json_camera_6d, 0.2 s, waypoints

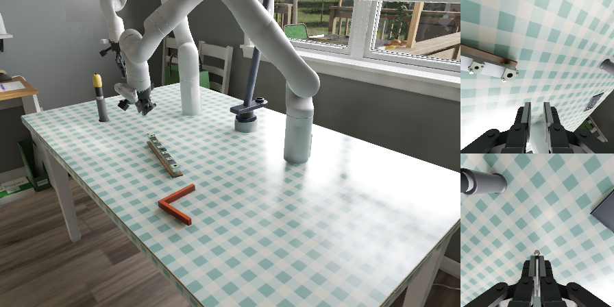R -505 -385 1663, 9 94 32, -1 -32 95, 2. L -330 -167 1302, -15 49 86, -80 -57 19, 15. Camera 1339, -1 -90 -44
{"right": {"position": [-0.505, -0.385, 1.663], "rotation": [-0.995, 0.092, 0.023, -0.007, -0.319, 0.948], "gripper": 0.002}, "left": {"position": [-0.330, -0.167, 1.302], "rotation": [-0.577, 0.662, -0.478, -0.803, -0.565, 0.187], "gripper": 0.015}}

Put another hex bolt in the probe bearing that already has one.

{"right": {"position": [-0.494, -0.378, 1.625], "rotation": [-0.963, 0.180, -0.202, -0.251, -0.313, 0.916], "gripper": 0.000}, "left": {"position": [-0.340, -0.178, 1.305], "rotation": [-0.436, 0.796, -0.421, -0.884, -0.467, 0.033], "gripper": 0.015}}
